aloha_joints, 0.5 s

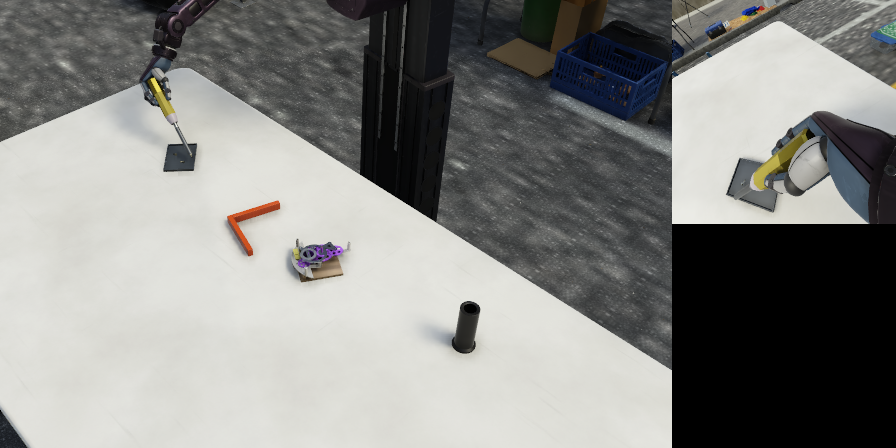R joints 22 56 -40 84 75 -36 66, 506 -269 124, 13 78 -61, 74 -49 -47, 21, tips 12 13 104, 20 45 105, 5 48 105, -8 36 47, -18 35 42. Torso joints 771. Base. Camera 1091 1340 1164, -44 -61 -66, -81 58 1
[0.375, 0.983, -0.704, 1.471, 1.308, -0.636, 1.160, 0.26, 0.012, 0.013, 0.104, 0.020, 0.045, 0.105, 0.005, 0.048, 0.105, -0.008, 0.036, 0.047, -0.018, 0.035, 0.042, 0.771, 0.000, 0.000, 0.000]

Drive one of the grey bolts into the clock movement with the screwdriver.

[0.468, 0.954, -0.726, 1.444, 1.319, -0.689, 0.964, 0.08, 0.013, 0.025, 0.102, 0.018, 0.039, 0.103, 0.005, 0.038, 0.101, -0.008, 0.036, 0.047, -0.018, 0.034, 0.043, 0.771, 0.000, 0.000, 0.000]
